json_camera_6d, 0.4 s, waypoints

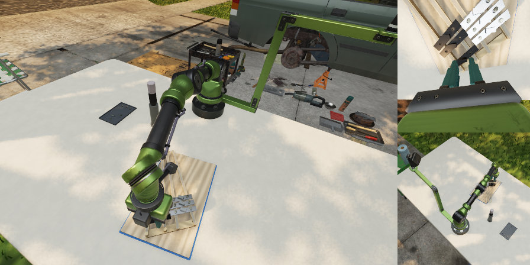R -121 233 480, -8 71 70, 95 27 -16, 26. Camera 562, 8 -72 -69
{"arm": {"position": [-0.121, 0.233, 0.480], "rotation": [0.297, -0.648, 0.701, 0.951, 0.265, -0.157], "gripper": 0.026}}

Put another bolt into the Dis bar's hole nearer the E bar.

{"arm": {"position": [-0.194, 0.102, 0.529], "rotation": [0.475, -0.583, 0.660, 0.876, 0.390, -0.286], "gripper": 0.013}}
